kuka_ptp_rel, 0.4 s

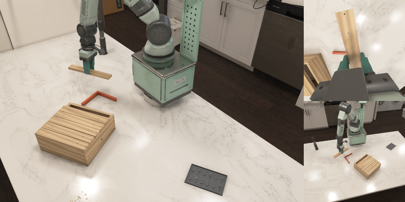R joints 38 33 -7 133 34 12 -20, 271 -273 140, 9 -1 -100, -84 -54 -7, 37. Camera 762 914 913, -48 -62 -62, -79 61 0

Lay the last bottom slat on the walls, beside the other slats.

PTP_REL {A1 -10.84, A2 -1.02, A3 4.20, A4 2.98, A5 6.03, A6 -3.53, A7 8.99}
GRIP(27.3)
